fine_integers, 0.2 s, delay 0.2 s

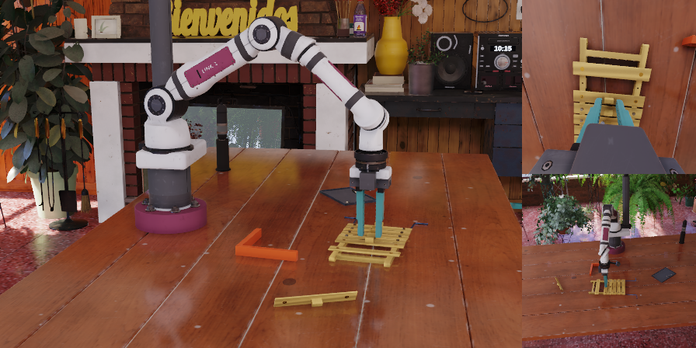R 475 -103 38, 1 0 -100, -99 13 -1, 26. Camera 556 -1611 514, -20 95 -23, 98 20 -1
47523,-10252,3802,-20677,23591,-72,2610

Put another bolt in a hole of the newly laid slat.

47095,-6119,5761,-22856,21543,-65,2210
